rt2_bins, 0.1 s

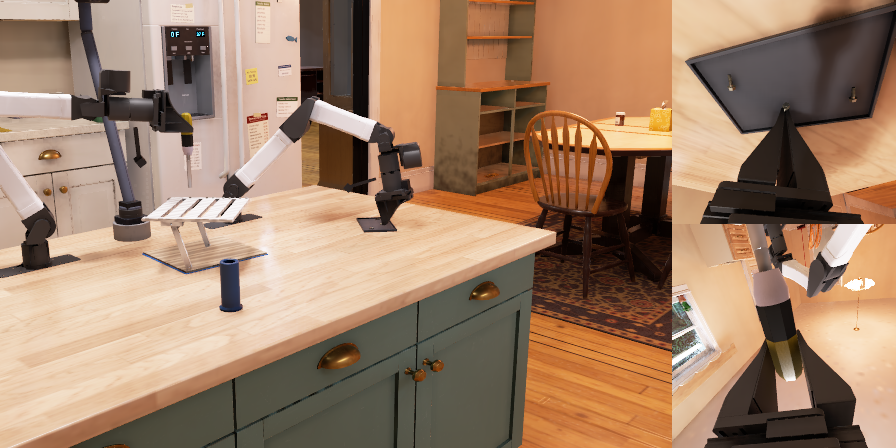R 212 54 314, 40 91 -8, -92 40 -1, 27. L 435 568 16, 17 8 -98, -42 91 0, 1. Camera 1772 -1031 548, -67 70 -25, 72 69 0

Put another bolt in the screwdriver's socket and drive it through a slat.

0 128 128 128 128 128 128 196 127 128 131 127 129 128 255
